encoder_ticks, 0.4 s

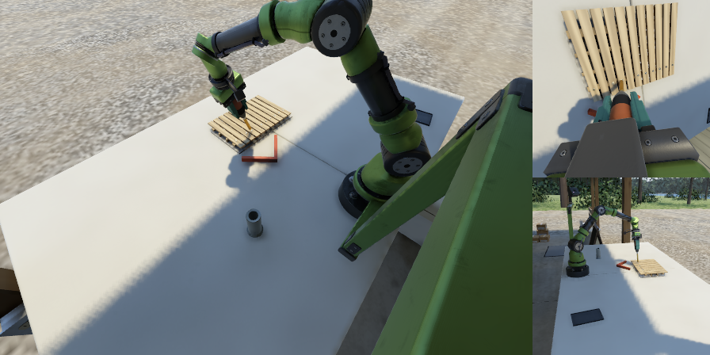R joints -29 38 -17 76 -35 85 -5, 484 78 907, 2 -36 -93, -3 -93 36, 33. Camera 29 445 1297, 40 -44 -80, -74 -67 0
1722,2479,1852,2916,1653,3016,1994,33

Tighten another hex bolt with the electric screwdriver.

1846,2414,1913,2961,1811,2951,1897,23
